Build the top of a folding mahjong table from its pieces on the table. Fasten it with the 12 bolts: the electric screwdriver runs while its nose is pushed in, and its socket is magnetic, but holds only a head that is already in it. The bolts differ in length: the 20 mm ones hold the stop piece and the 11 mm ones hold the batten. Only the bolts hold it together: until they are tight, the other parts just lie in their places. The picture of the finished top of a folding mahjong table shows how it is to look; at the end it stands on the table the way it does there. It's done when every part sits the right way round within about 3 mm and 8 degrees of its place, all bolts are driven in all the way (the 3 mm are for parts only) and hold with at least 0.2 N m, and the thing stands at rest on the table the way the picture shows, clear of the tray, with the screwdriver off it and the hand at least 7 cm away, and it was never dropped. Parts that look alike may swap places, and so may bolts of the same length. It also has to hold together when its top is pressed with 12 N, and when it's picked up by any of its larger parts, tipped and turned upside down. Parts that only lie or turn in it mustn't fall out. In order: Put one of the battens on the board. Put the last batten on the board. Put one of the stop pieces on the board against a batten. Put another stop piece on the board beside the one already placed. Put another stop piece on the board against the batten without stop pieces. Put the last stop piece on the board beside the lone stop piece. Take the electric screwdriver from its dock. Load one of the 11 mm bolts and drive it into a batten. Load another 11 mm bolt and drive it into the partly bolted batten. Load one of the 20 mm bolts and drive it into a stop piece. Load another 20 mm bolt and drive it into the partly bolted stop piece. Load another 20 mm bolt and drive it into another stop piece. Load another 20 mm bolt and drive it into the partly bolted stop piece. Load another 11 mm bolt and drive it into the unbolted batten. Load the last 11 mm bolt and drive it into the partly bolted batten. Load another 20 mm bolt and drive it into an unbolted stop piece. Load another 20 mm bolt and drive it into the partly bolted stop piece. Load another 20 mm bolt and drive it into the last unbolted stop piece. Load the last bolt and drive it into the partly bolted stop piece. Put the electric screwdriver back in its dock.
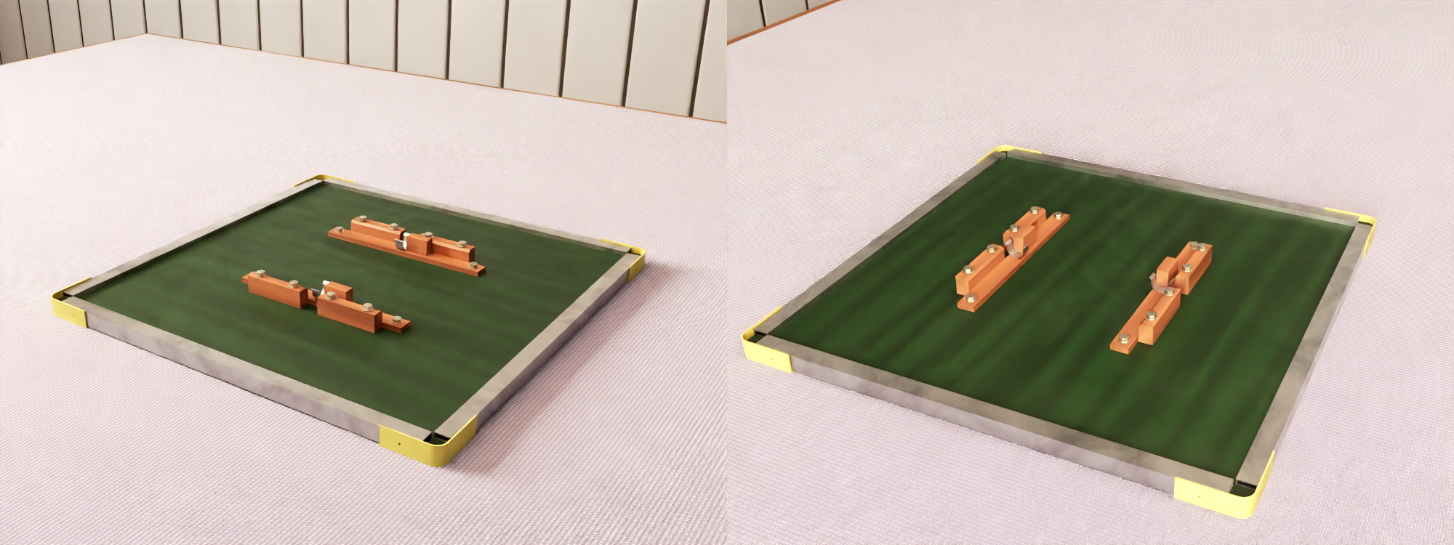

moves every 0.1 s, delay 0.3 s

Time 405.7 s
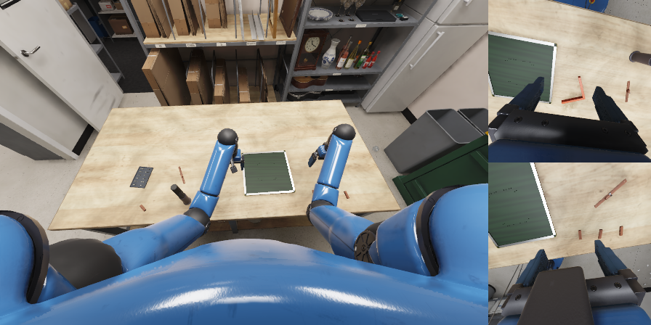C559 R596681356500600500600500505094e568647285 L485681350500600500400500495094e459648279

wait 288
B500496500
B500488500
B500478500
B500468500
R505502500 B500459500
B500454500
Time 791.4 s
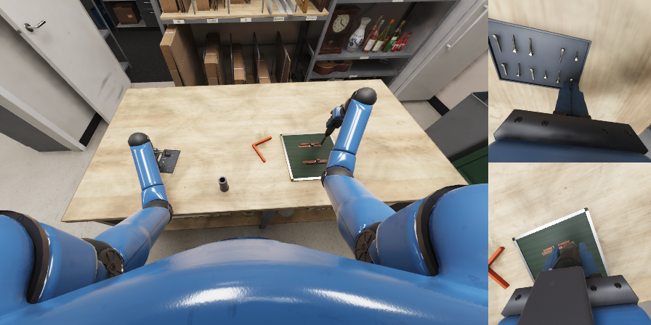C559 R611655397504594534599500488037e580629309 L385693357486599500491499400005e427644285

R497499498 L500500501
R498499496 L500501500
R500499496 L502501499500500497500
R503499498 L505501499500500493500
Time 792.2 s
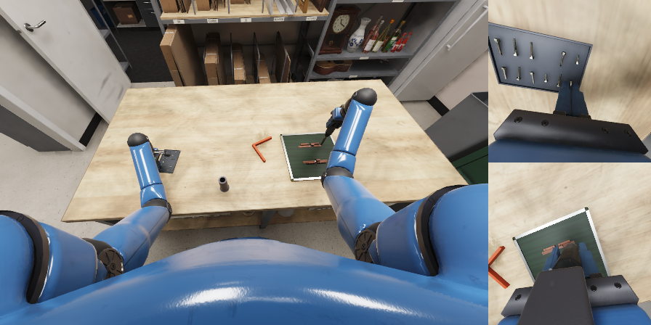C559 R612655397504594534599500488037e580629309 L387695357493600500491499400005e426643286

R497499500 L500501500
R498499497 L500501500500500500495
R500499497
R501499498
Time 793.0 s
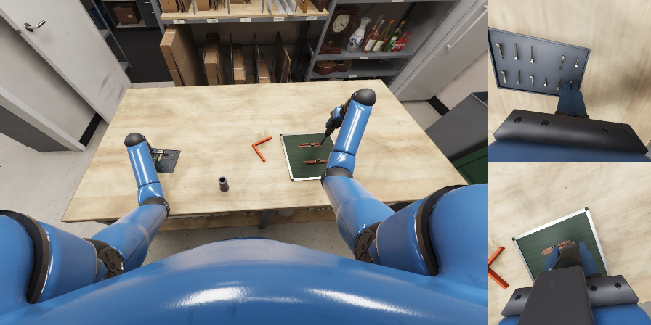C559 R611655397504594534599500488037e579629308 L388695357499600499491499400002e424642287

hold
R499500499
hold
hold
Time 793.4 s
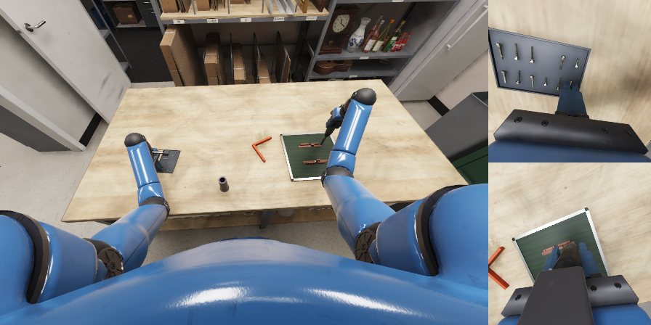C559 R611655397504594534599500488037e579629309 L388695357499600499491499400002e424642287

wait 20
R498498499
R499498499
R501498499
hold
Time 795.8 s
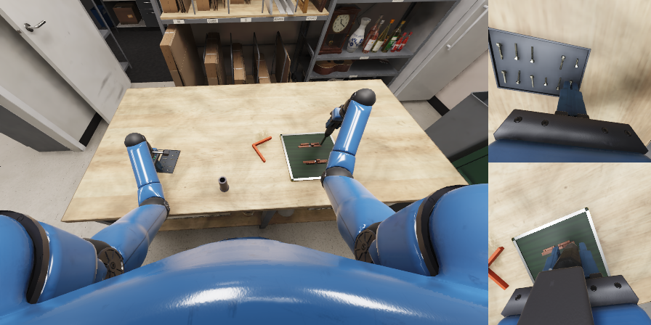C559 R611656397505594534599499488037e579629309 L388695357499600499491499400002e424642287

R501499501
R500499501
R499498501
R498498500
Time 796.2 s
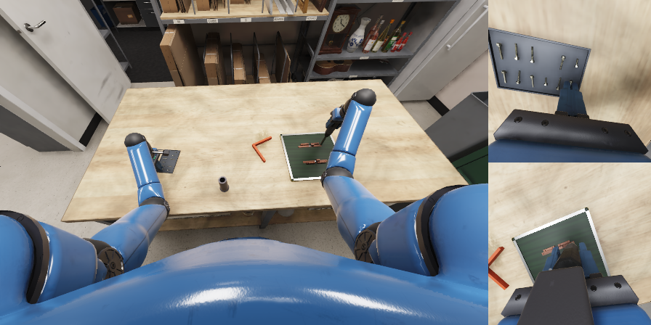C559 R611655397504594534599500488037e579629308 L388695357499600499491499400002e424642287

R497498499
R499499498
R501499498
hold
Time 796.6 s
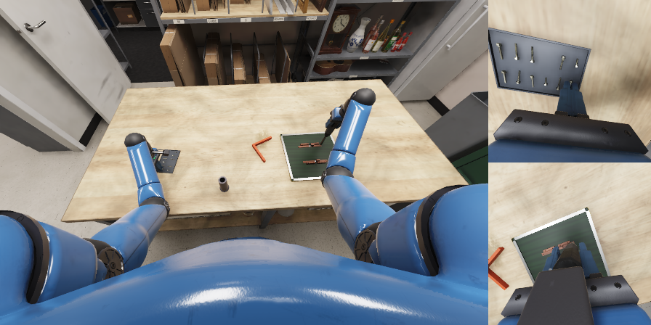C559 R611656398504594534599499488037e579629309 L388695357499600499491499400002e424642287

R501499500
hold
R499498500
hold
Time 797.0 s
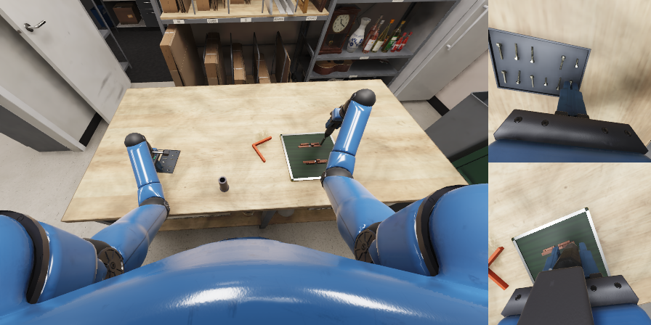C559 R611656397504594534599500488037e579629308 L388695357499600499491499400002e424642287

hold
hold
R500499500
hold
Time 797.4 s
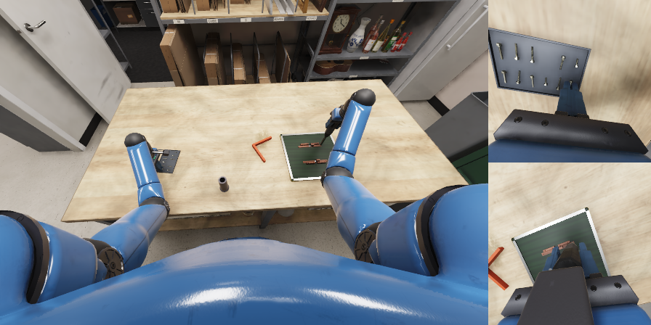C559 R611656397504594534599500488037e579629309 L388695357499600499491499400002e424642287

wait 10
L500500499
R499499499 L500497499
R499501499 L501493500
R500502499 L505487501502500500500
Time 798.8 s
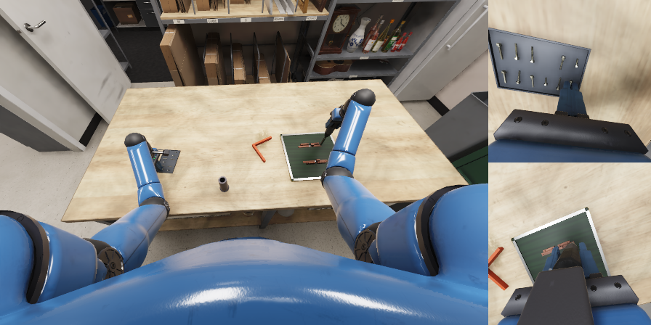C559 R611656398504594534599500488037e579629309 L388695357499600499491499400002e424642287

R500503499 L511484501506501501500
R500504499 L523484501510501501500
R500504500 L534485502513502500500
R500505500 L542488503514503499500
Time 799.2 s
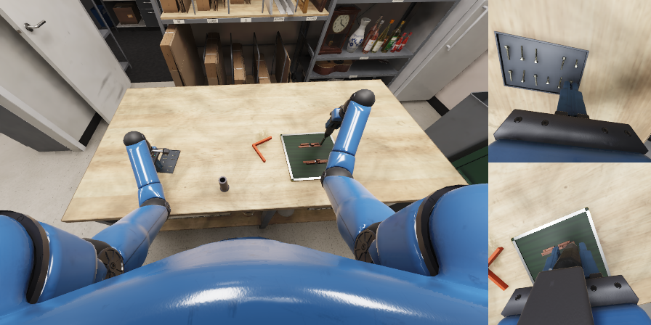C559 R612656398505594534599499488037e580629309 L390691358499600502491502400002e425643286

R500505500 L548490504515503497500
L551490503514503496500
L551490503513504494500
L551490503512504493500
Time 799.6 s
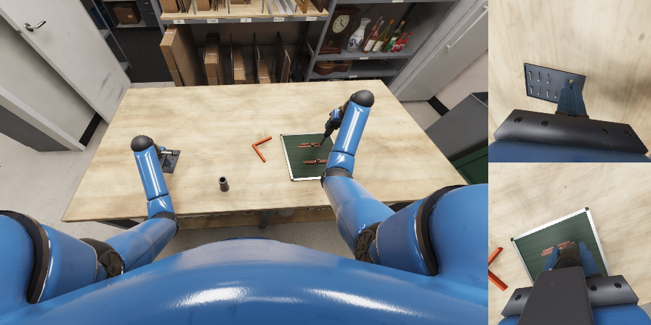C559 R611657398505594534599499488037e579629309 L406685359499598522487522403002e433649276

L551490502511504492500
R500504500 L551490501509505492500
L551490501508505491500
L551490502508505490500
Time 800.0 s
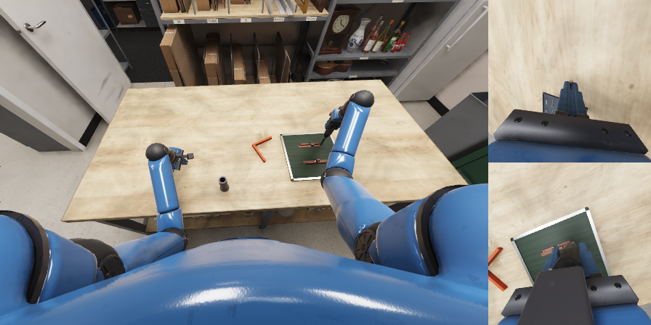C559 R612657398505594534599499488037e579629309 L428681360509591541485541410002e441653264

R500504500 L552490501507506489500
L552489501505506489500
R500504500 L552490502504506489500
L553490501504506488500
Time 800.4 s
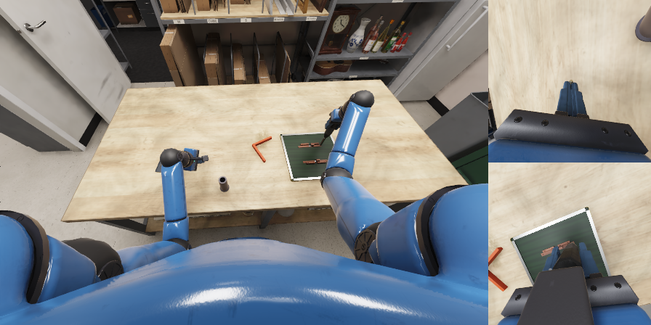C559 R612657398505594534599499488037e579629308 L451676360525583550485555418002e445655257

R500504500 L553492500502505488500
R500504500 L552496499500505488500
L552500498498506488500
R500505500 L552504498496505488500
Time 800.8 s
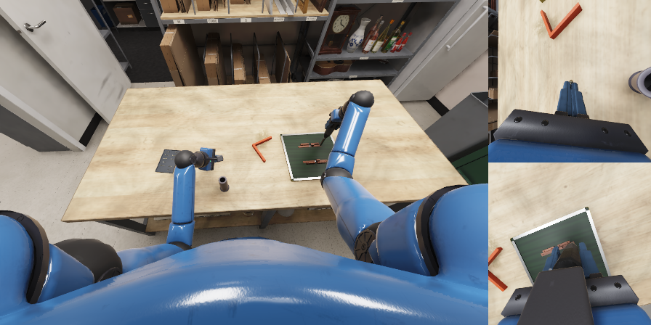C559 R612657398505594534599499488037e579629308 L475672360543574552488562422002e446655254

L552507499495504488500
L552509499493504488500
L551510498492504489500
L550510497492504490500
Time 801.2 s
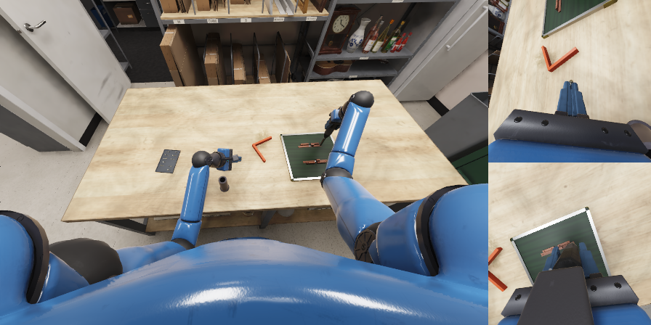C559 R612658398505594534599499488037e579630308 L498672359559567546493560420002e448655256

L550509497491503490500
L550509498490502491500
R500504500 L550509498489502491500
L550509498488502492500
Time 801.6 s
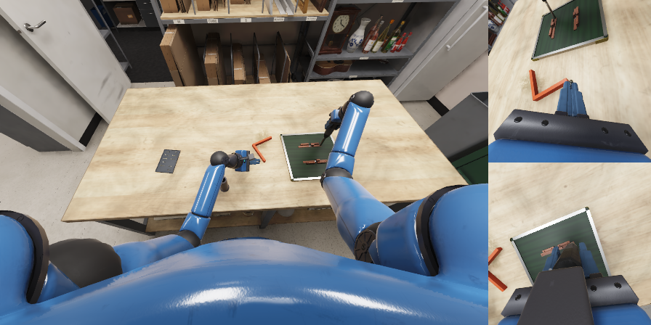C559 R612658398505594534599499488037e579630308 L521676357572561534498551414002e452654262

L550509498488501493500
R500504500 L550509499487500494500
L549510499486500495500
R500504500 L549510499485499496500
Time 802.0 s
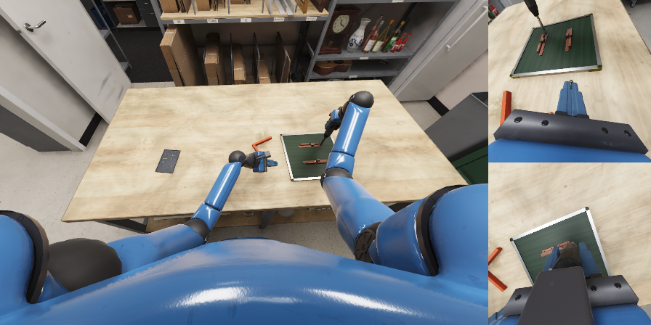C559 R612658398505594534599499488037e579630308 L544680356580555522501536407002e459651271

L546510499485498497500
R500504500 L538510499487498499500
L527511499490499500500
L515511500494499500500
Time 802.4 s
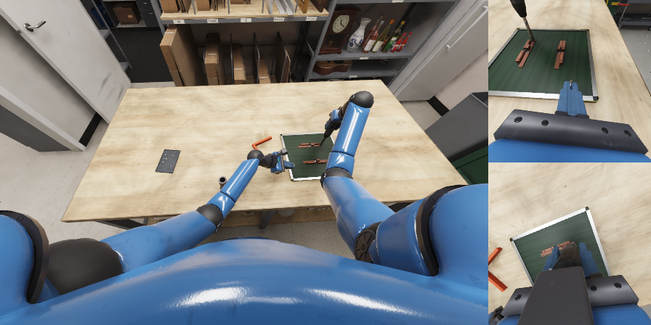C559 R612658398505594534599499488037e579630308 L565684355584553511504514401002e470644281

L506509501497499500500
L502506501
L500504500
L500504500
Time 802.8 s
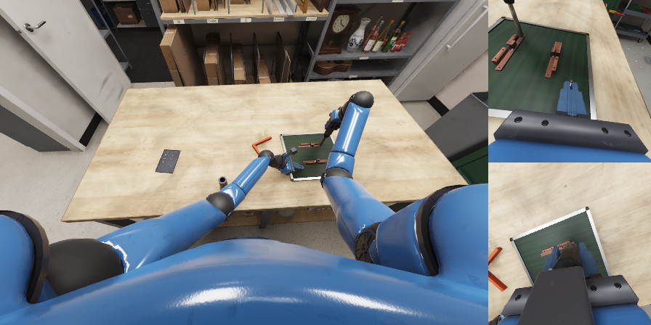C559 R611658398504594534599499488037e579630308 L576689354585553506506501400002e480636289

L500504501
L501503501
L500504500
hold
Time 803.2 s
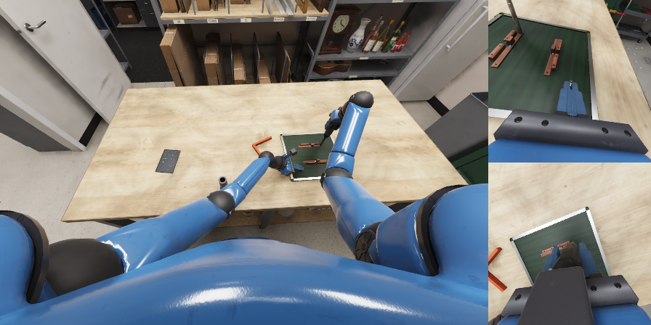C559 R612658398505594534599499488037e579630308 L576691354584553506506501400002e481635290

hold
R500501500
R500499500
R500500500
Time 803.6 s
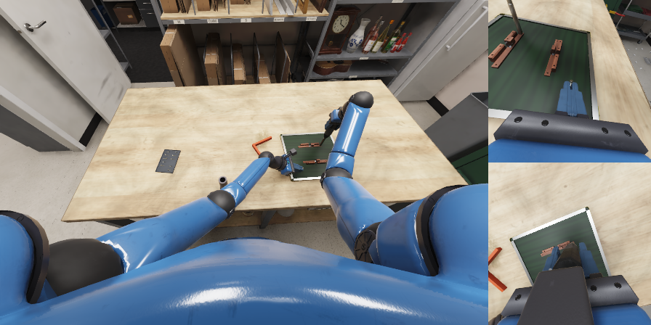C559 R612658398505594534599499488037e579630308 L576691354585553506506501400002e481635291

hold
hold
hold
hold
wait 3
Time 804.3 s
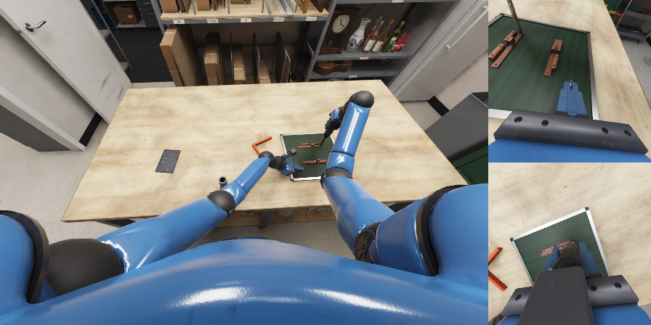C559 R612657398505594534599499488037e579630308 L576691354585553506506501400002e481635291

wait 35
R500499500
R500496500
R500491500
R499484499
R497477499 L499501499
R491477500 L497497501
R479480501 L491492504501499499500
R467484501 L482487509501497496500
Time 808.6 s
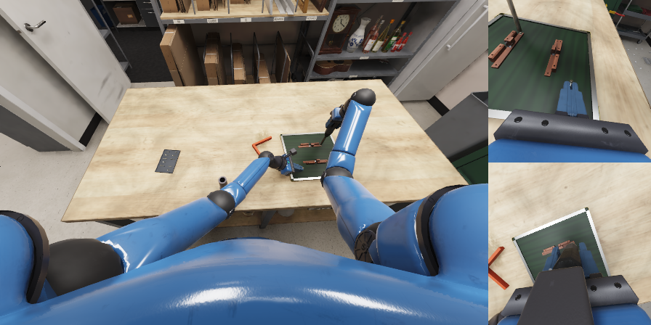C559 R611654397505594534599499488037e579629309 L576691354585553506506501400002e481635290

R458488500 L472488513502496494500
R454490499 L464489517502495493500
R453491499 L459491520502493492500
R454491500 L458493521502493492500
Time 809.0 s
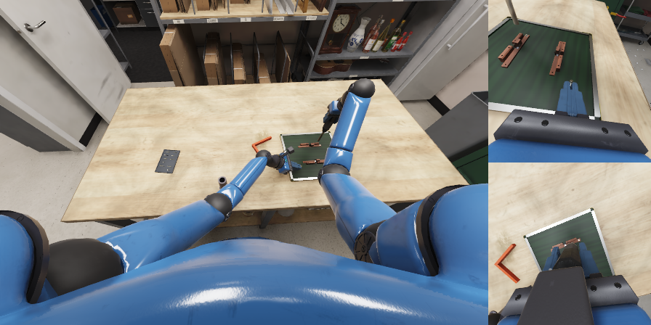C559 R602646397504594534599500488037e575628310 L571688356586551508508502400002e476638288

R455492500 L457494521502493493500
R454492499 L456493521502492493500
R454492499 L456493521502492493500
R454492499 L456493522503492493500
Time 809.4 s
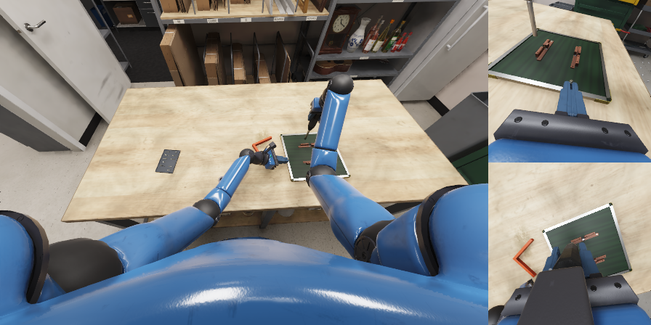C559 R582642398505594534599499488037e566630311 L555684365590541518518503402002e467643285

R454491499 L455494522502491493500
R454491499 L456493522502491494500
R454491500 L456492522502492494500
R454490500 L456493522502492494500
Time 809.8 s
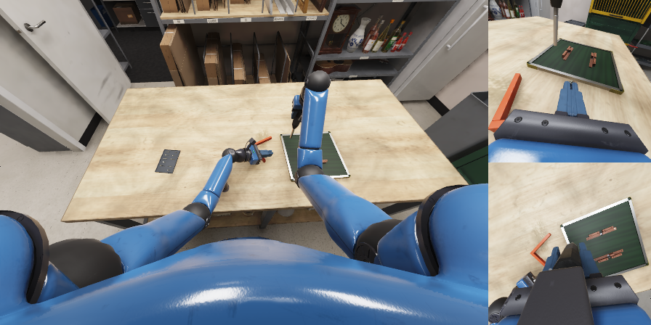C559 R562639397505594534599499488037e556631312 L535681375591530530530504405002e458646283

R454490500 L456494522502491494500
R454491499 L458494521502491494500
R454491499 L462494519502492495500
R454491499 L469495515501494496500
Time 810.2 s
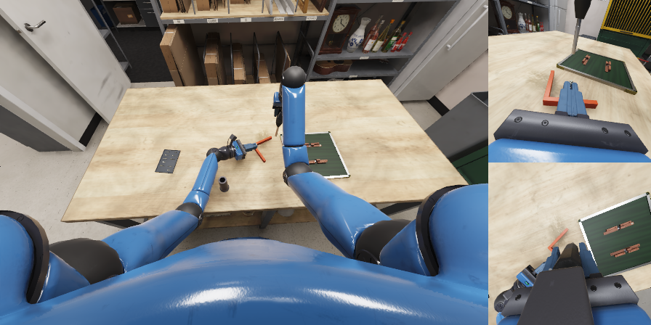C559 R541636398505594534599499488037e546629314 L515678385588521542542503410002e452646284

R454490500 L479497510501496497500
R455491500 L488497506501497499500
R459493499 L495498502
R465496499
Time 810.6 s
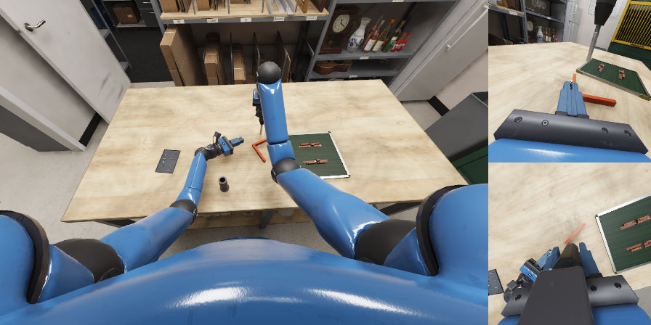C559 R520633398505594534599499488037e535625315 L498676393584513553553501415002e447645286

R472498499
R478499499
R485499500
R490499500
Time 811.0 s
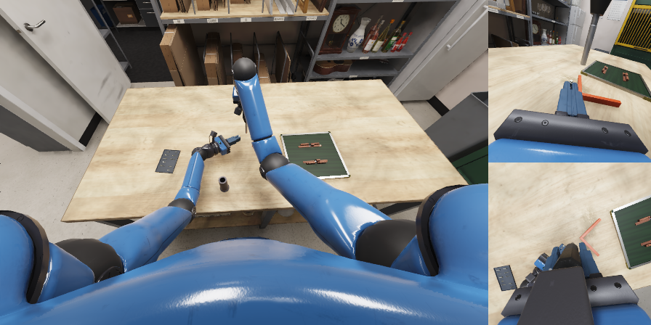C559 R502630398505594534599499488037e525619316 L495676395583511555555501417002e446645287

R496499499
hold
hold
hold
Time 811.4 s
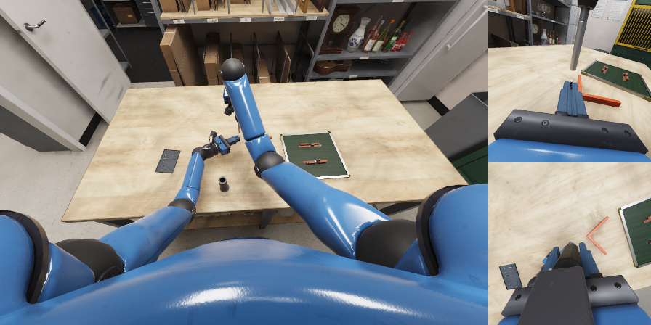C559 R495631398505594534599499488037e522617316 L495676395583511555555501417002e446645287

hold
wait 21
R500502498
R500508497
R500510497
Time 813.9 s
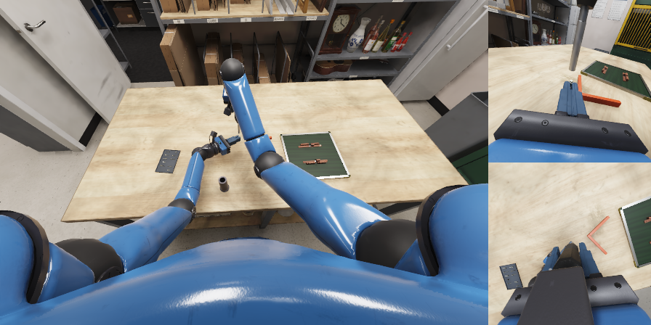C559 R494631398505594534599499488037e521617316 L495676395583511555555501417002e446645287

R500507498
R499503499
R499502499
R500501500
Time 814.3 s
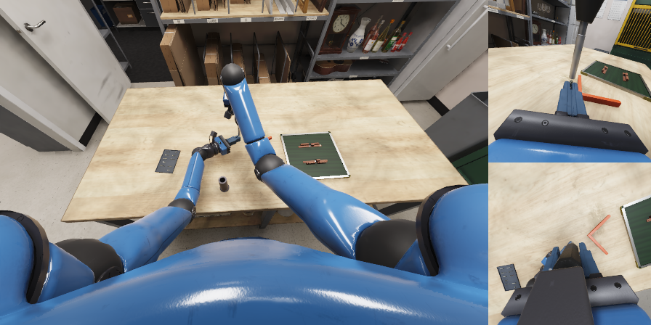C559 R494634397505594534599499488037e522619315 L495676395583511555555501417002e446645287

R500500501
hold
R498499498
R498499497
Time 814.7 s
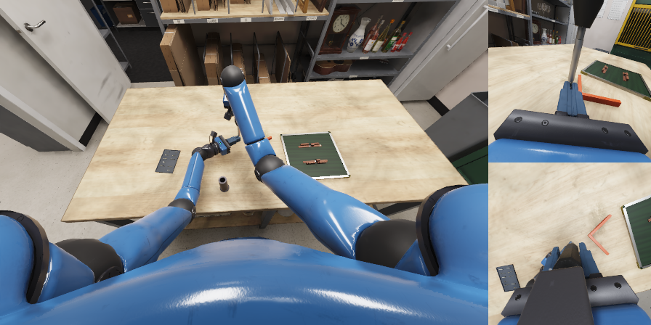C559 R494636397505594534599499488037e522620314 L495676395583512555555501417002e446645287

R500499496
R502499497 L500498500500500499500
R503499500
R502499502
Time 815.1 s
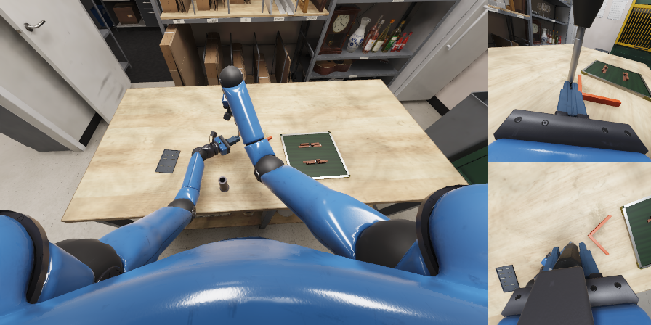C559 R493636397505594534599499488037e522620314 L495676395583512555555501417002e446645286

R500499502
R499499501 L500499499
R499500499
R500501498
